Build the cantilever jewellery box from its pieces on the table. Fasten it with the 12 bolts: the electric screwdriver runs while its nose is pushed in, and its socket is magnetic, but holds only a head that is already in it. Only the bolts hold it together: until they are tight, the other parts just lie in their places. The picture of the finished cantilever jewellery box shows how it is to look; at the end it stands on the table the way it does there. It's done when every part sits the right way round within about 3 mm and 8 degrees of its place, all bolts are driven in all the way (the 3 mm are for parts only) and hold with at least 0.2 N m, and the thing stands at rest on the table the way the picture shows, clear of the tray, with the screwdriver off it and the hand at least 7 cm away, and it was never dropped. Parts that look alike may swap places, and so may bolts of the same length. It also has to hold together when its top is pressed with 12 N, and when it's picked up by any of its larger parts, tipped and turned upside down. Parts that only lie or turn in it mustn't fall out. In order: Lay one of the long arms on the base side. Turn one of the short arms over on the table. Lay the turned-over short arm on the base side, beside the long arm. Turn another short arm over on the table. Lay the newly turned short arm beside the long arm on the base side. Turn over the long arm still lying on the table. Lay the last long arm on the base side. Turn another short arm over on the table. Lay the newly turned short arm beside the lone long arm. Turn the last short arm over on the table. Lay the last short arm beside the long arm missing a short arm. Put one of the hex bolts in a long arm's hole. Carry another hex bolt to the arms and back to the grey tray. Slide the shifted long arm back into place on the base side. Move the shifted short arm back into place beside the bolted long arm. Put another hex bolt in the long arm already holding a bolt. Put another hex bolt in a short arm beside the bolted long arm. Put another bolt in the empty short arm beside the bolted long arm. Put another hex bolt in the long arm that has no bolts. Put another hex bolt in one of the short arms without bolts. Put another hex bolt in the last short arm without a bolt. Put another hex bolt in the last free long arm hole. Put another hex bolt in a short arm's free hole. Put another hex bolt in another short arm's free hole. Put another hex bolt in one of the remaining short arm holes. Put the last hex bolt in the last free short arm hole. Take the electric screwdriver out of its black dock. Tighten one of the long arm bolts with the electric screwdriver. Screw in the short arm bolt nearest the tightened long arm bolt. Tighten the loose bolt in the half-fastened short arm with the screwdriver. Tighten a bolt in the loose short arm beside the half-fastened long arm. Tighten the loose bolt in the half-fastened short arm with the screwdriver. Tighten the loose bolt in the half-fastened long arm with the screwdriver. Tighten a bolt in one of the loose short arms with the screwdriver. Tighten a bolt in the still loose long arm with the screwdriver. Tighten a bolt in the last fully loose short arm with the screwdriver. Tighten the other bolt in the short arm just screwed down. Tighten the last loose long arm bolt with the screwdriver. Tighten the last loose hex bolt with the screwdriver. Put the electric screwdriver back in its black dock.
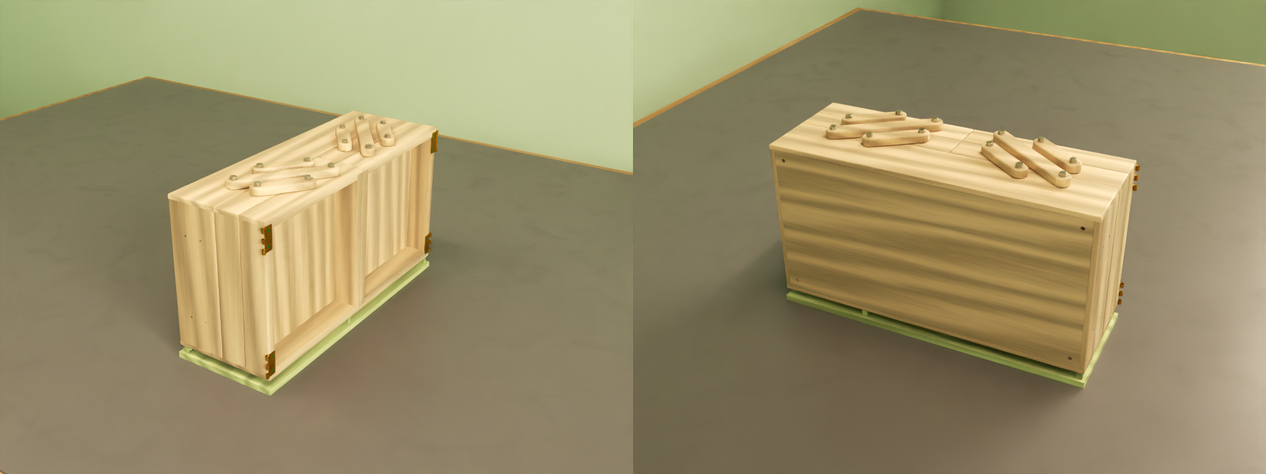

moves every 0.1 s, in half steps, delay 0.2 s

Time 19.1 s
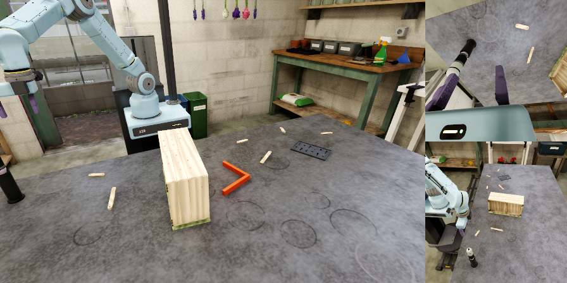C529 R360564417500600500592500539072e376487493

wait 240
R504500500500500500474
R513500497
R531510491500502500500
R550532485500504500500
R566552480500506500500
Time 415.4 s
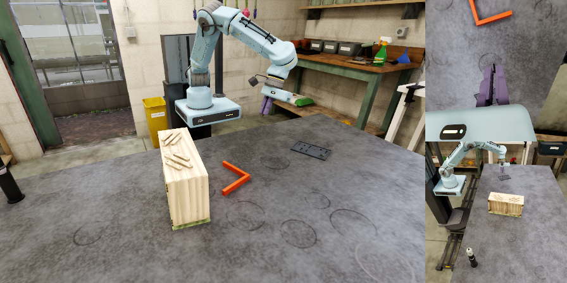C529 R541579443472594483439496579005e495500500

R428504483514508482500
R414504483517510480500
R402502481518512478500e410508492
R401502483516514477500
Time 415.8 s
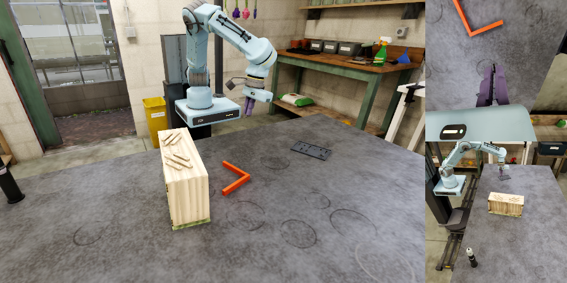C529 R525579440484599495443495582005e480500499

R398502479517514475500
R402502477517512475500
R400504476517512475500
R400504476515514474500
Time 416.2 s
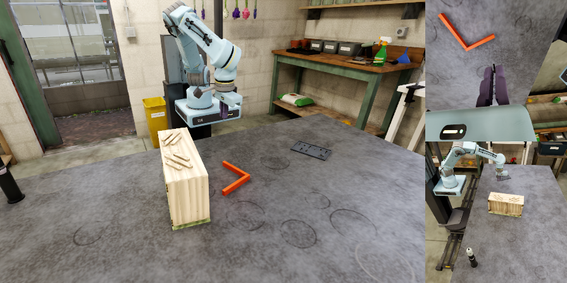C529 R503579435502600508450494587005e462503498

R402504477515514474500
R407502479515512476500e433546490
R417502482511512479500
R426504482510510480500
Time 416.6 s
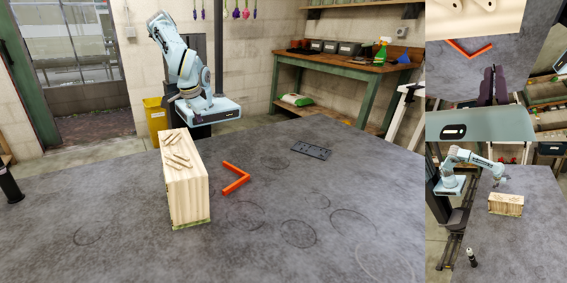C529 R482580430522596519458492590005e446512496

R451510486507506486500
R473516491504504493500
R488516496502502496500
R496512500
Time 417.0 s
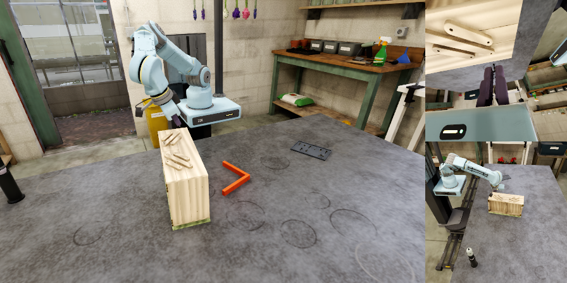C529 R468581427535591523462491592005e439519494

R498508499
hold
hold
hold
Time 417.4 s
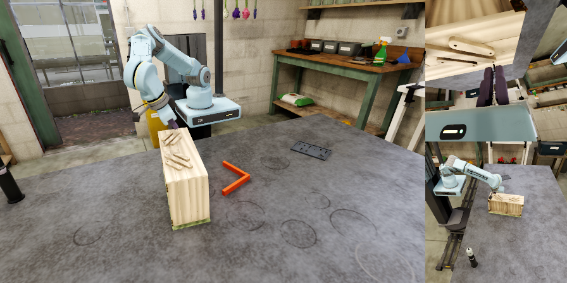C529 R467583426536590523463491592005e438520494

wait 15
R502500501
R504502502
R504504502
hold
hold
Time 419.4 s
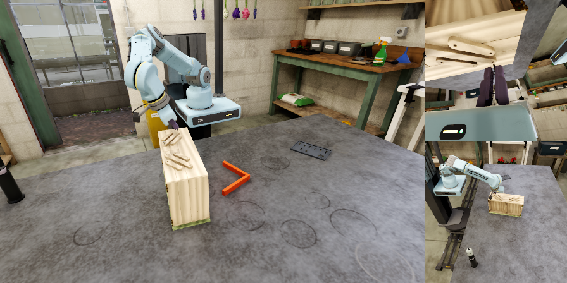C529 R468584427536590523463491592005e438520494

R500502500
hold
R501502498
R501502498
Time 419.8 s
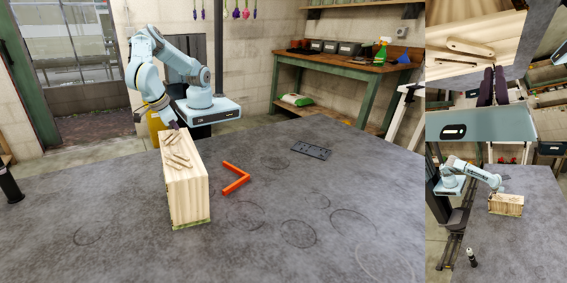C529 R468584427536590523463491592005e438520494

R500504500
hold
R500504500
hold
